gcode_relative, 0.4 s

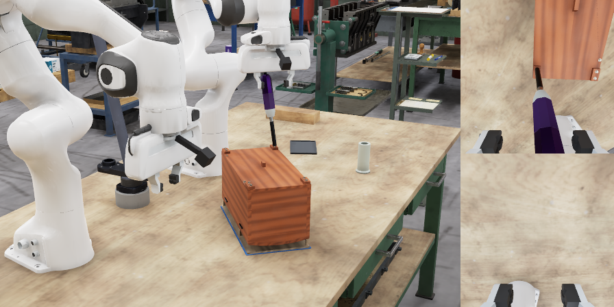R 440 -459 299, 0 0 -100, -4 -100 0, 43. L 369 183 361, 4 -4 -100, -72 -69 0, 62. Camera 1131 -1455 757, -46 83 -32, 88 48 -1

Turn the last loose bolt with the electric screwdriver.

T2 G91 G1 X-6.1 Y2.6 Z-2.0 A-1.2 B-2.5 C0.1 S61.9
